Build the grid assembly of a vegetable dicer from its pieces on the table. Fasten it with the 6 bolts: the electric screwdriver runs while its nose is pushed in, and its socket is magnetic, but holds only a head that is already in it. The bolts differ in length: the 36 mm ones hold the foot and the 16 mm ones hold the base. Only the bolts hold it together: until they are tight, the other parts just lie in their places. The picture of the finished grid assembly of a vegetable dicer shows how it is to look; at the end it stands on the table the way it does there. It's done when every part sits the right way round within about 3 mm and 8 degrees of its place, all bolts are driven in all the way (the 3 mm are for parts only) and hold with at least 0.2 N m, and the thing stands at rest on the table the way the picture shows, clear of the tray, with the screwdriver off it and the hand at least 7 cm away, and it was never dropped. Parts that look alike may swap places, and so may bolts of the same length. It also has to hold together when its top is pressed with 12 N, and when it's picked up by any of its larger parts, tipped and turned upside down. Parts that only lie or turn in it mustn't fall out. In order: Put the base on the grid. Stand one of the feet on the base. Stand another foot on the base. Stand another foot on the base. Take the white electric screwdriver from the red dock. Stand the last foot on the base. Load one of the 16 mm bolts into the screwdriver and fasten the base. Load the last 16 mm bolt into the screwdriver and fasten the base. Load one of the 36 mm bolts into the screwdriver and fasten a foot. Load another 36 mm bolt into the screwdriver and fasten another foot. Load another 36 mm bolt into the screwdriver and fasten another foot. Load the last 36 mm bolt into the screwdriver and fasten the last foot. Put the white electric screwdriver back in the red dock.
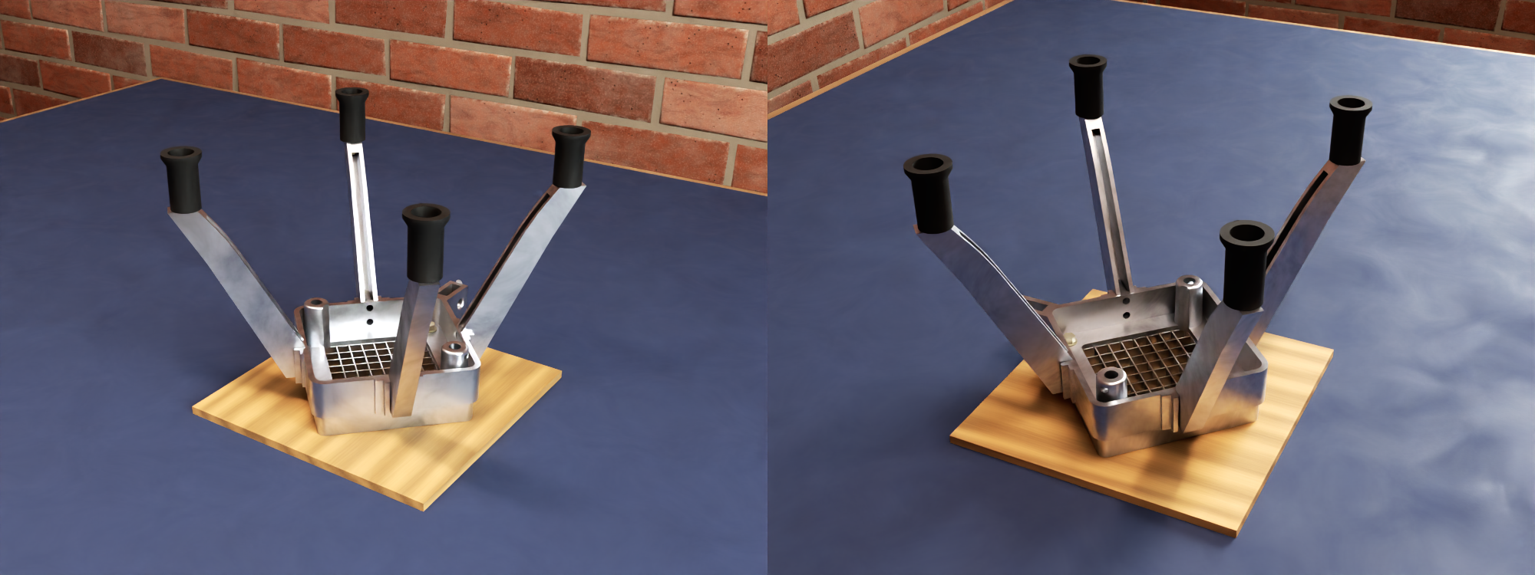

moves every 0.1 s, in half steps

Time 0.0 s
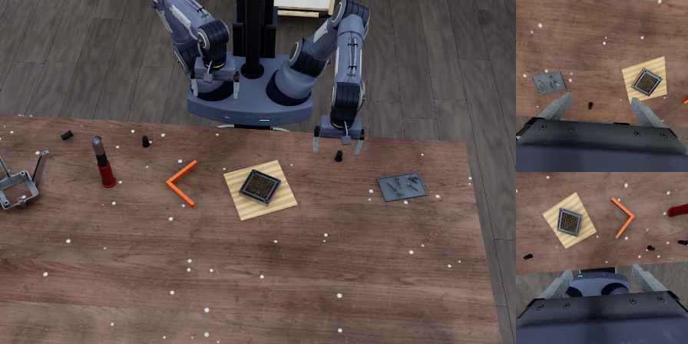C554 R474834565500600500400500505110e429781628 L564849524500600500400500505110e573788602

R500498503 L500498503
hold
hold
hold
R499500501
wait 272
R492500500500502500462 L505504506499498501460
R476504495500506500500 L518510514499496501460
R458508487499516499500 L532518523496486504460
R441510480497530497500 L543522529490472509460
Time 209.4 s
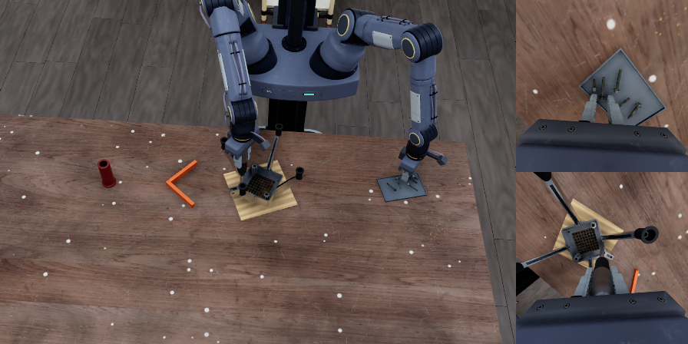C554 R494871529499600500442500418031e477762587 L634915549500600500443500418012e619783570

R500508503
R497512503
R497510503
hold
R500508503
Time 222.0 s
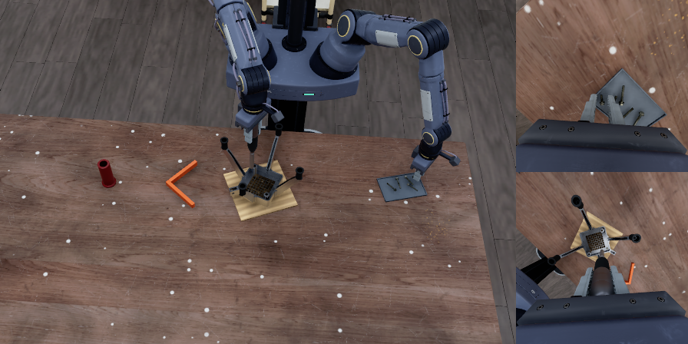C554 R504841532499600500442500418031e478753599 L644912547500600500437500423020e623782573

R569422519 L499506501
R577426519
R578434521
R581440521
R585444522
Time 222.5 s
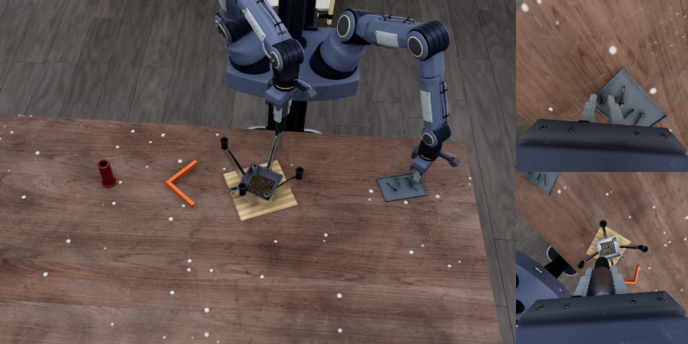C554 R525823536499600500442500419031e485751603 L644913547500600500437500423020e623783573

R585448522
R585448522
R583450522
R576454520
R559464517
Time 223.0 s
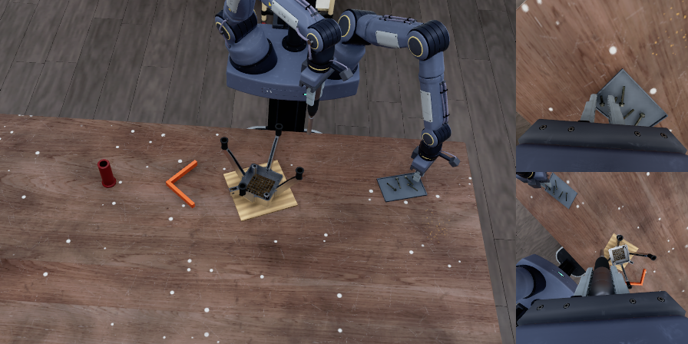C554 R545812541499600500442500419031e496752602 L644913547500600500437500423020e623783573

R541474512
R524480508
R515484508
R508488506
R504492504
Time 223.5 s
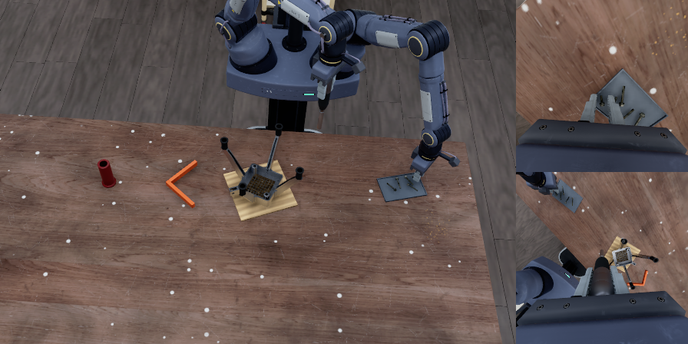C554 R552807543499600500442500419031e501753601 L644913547500600500437500423020e623783573

hold
hold
hold
hold
hold
hold
R498496504
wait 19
L499502501
L499506501500498500500
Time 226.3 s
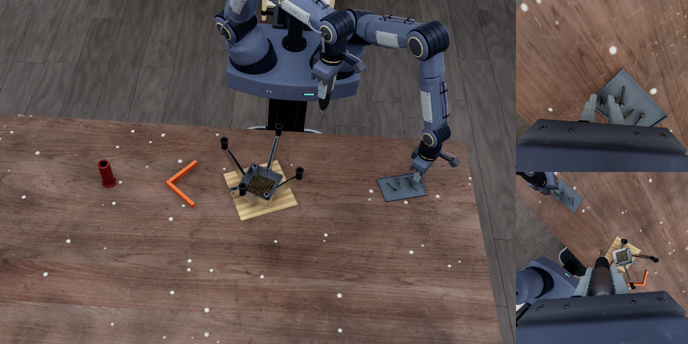C554 R552807543499600500442500419031e501753601 L644913547500600500437500423020e623783573

L499508501
L500506503
L500506503
L497504503
L497502503
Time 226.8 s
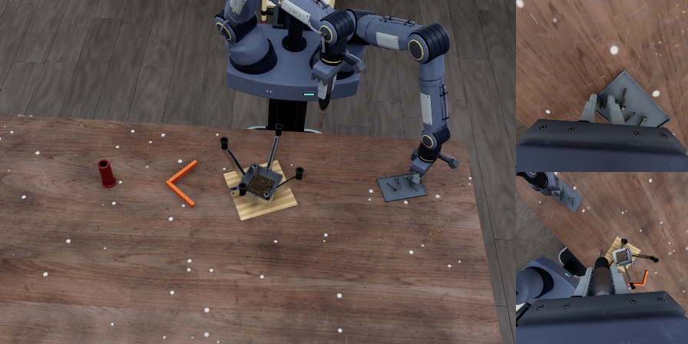C554 R552807543499600500442500419031e501753601 L644915547500600500437500422020e624785572

hold
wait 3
L499498501499500501490
hold
L499498501500500500500
hold
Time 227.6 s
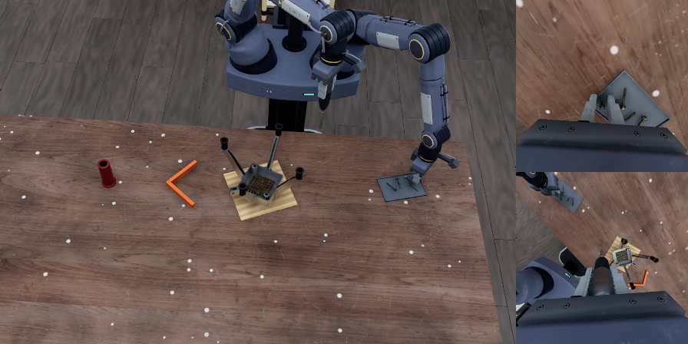C554 R552807543499600500442500419031e501753601 L644915547500600500437500422020e624785572

hold
hold
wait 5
L497498503
L493498501
L489498499
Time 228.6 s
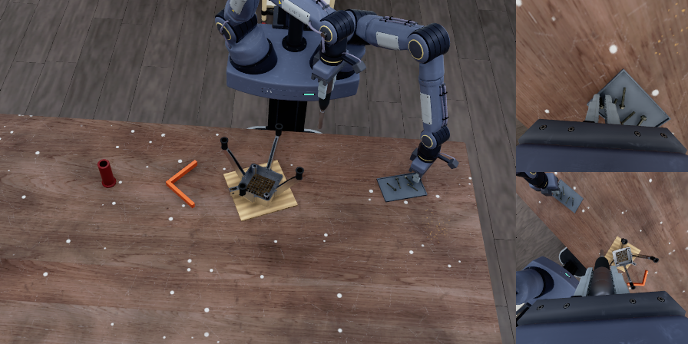C554 R552807543499600500442500419031e501753601 L643915547500600500437500422009e624784572

L487498501
L490498501
L492498500
L494500500
L496502501
